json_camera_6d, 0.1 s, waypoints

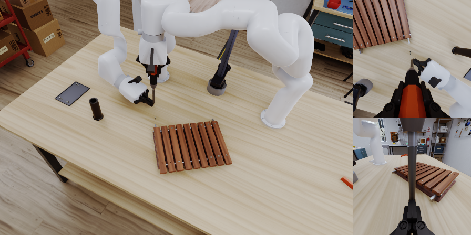R -130 -75 1085, 81 58 -9, -52 64 -56, 0. L -93 -190 919, -8 62 78, -100 -6 -5, 31. Camera 887, 8 -62 -78
{"right": {"position": [-0.130, -0.075, 1.085], "rotation": [0.268, -0.505, -0.821, -0.520, 0.642, -0.564], "gripper": 0.000}, "left": {"position": [-0.093, -0.190, 0.919], "rotation": [-0.021, 0.785, -0.619, -0.997, -0.063, -0.046], "gripper": 0.031}}

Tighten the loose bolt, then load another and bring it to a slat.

{"right": {"position": [-0.130, -0.075, 1.084], "rotation": [0.262, -0.494, -0.829, -0.526, 0.647, -0.552], "gripper": 0.000}, "left": {"position": [-0.093, -0.192, 0.918], "rotation": [-0.023, 0.788, -0.615, -0.997, -0.066, -0.048], "gripper": 0.000}}
